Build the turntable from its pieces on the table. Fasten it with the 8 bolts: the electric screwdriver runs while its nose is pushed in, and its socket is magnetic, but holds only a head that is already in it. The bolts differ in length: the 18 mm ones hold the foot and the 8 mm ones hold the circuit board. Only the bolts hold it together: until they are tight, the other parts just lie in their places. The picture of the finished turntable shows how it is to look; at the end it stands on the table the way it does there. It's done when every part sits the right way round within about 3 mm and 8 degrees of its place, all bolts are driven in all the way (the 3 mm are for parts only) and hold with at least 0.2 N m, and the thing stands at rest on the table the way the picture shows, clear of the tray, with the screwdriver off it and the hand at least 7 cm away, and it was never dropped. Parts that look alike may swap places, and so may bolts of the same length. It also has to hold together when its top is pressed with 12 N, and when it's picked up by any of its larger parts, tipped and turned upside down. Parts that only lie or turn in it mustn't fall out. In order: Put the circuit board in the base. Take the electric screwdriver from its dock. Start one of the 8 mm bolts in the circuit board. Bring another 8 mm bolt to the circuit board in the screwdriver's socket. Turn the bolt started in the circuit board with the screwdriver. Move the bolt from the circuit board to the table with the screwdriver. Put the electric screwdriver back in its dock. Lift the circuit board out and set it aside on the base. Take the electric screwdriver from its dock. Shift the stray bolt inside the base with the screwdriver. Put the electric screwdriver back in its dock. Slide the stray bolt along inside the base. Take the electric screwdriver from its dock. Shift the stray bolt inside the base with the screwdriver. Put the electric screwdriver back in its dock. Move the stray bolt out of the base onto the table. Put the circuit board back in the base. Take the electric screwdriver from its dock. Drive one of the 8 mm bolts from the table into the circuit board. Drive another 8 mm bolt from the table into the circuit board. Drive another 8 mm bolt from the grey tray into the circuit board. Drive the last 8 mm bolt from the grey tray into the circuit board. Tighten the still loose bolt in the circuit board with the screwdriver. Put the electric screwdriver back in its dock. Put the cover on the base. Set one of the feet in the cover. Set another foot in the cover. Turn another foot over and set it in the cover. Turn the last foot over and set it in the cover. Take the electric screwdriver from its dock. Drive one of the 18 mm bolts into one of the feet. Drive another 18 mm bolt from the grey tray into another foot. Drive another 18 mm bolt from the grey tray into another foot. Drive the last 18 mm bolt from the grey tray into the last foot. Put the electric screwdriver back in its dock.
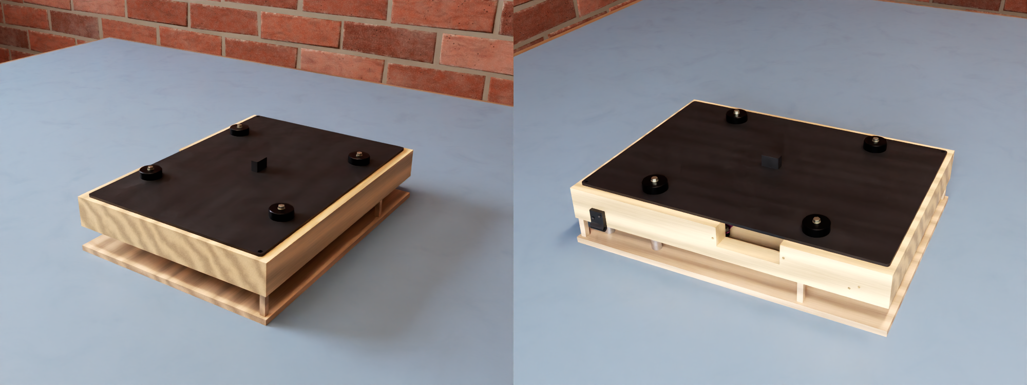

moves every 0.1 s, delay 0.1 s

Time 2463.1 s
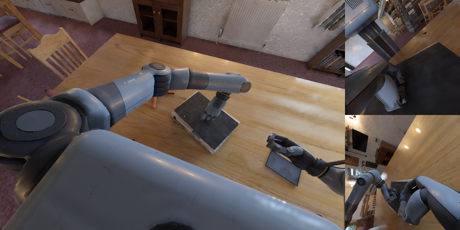C562 R595614281404494528520559579000t518540608i524550608m506544572r487541564e585595172 L546645323496600494553508584000t517461607i525443609m506455564r486457556e486572320 E521562

hold
L500500499
Li500508496
L501501499
L502501501
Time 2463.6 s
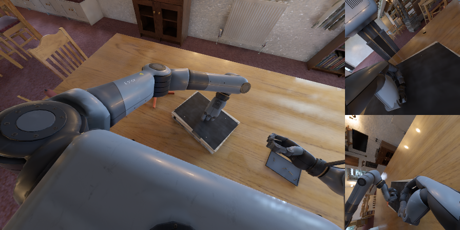C562 R595614281404494528520559579000t517540608i524550608m506544572r487541564e585595172 L546646323496600494554507584000t517460607i525444608m506455564r486457556e486572320 E521562

L501501502
L500502502
L499502501
L498503500
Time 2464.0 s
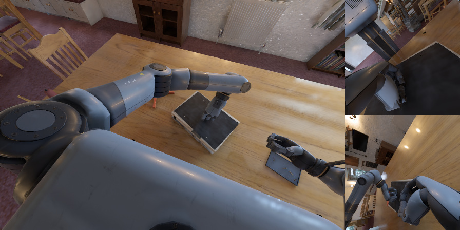C562 R595614281404494528520558579000t518540608i524550608m506544572r487541564e585595173 L546645324496600494554507584000t517460606i525444608m506455564r486457556e487572320 E521562

L498503498
hold
L499503499
L500502501t502492497
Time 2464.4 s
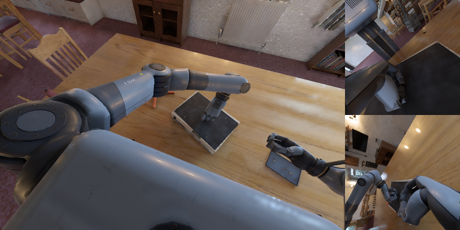C562 R595614281404494528520559579000t517540608i524550608m506544572r487541564e585595172 L546646323496600494553507584000t516461606i525445608m506455564r486457556e486572320 E521562

L501502502
L501502503
L500502501
L499502498
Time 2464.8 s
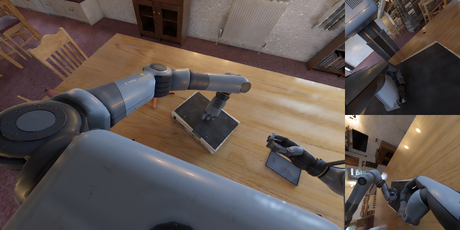C562 R595614281404494528520558579000t517540608i524550608m506544572r487541564e585595173 L546645324496600494554507584000t516460606i525444608m506455564r486457556e487572320 E521562

hold
hold
hold
L500502500
L500502500499501500500
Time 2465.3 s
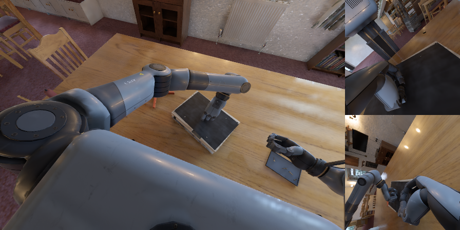C562 R595614281404494528520559579000t518540608i524550608m506544572r487541564e585595172 L546645324496600494553507584000t516460607i525444608m506455564r486457556e486572320 E521562

hold
L500502500500500500500
hold
hold
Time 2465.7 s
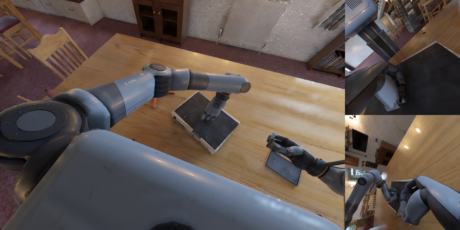C562 R595614281404494528520559579000t518540608i524550608m506544572r487541564e585595172 L546645324496600494554508584000t516460607i525444608m506455564r486457556e487572320 E521562

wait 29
L500501500
L500500500
L500499500
L500498500
L500497500t502492496i499508496
L500497500
hold
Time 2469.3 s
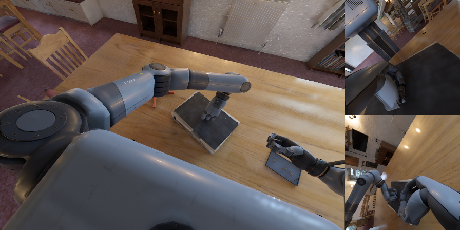C562 R595614281404494528520559579000t518540608i524550608m506544572r487541564e585595172 L546645323496600494554508584000t516460607i525445609m506455564r486457556e486572320 E521562

Lt502491496
hold
hold
hold
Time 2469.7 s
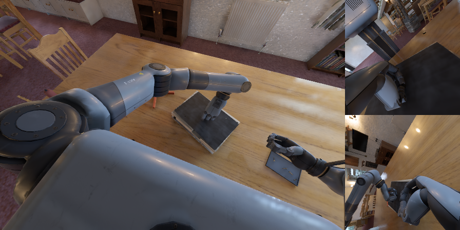C562 R595614281404494528520559579000t518540608i524550608m506544572r487541564e585595172 L546645323496600494554508584000t516460608i525445609m506455564r486457556e486572320 E521562

Li499508495
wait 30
L500499500500499500500
L499499500
L499499500500498499500
L499500501501497499500
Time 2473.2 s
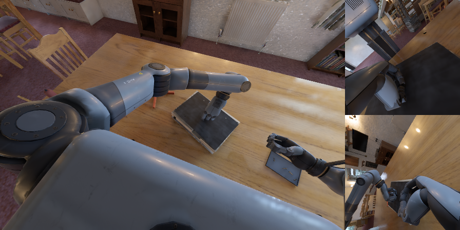C562 R595614281404494528520559579000t518540608i524550608m506544572r487541564e585595172 L546644323496600494552507585000t516460608i525445609m506455564r486457556e485572321 E521562

L499500501501497499500e495497505
L499500499
L498500500
L499501500
